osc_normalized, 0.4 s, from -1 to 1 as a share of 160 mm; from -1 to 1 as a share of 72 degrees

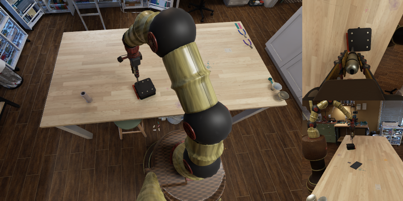R 603 236 216, 0 0 -100, -95 -31 0, 32. Base. Camera 36 188 980, 42 -4 -91, -9 -100 0

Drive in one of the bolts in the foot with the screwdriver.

[-0.001, 0.002, 0.000, 0.000, 0.000, 0.000, 1.00, 0.000, 0.000, 0.000]
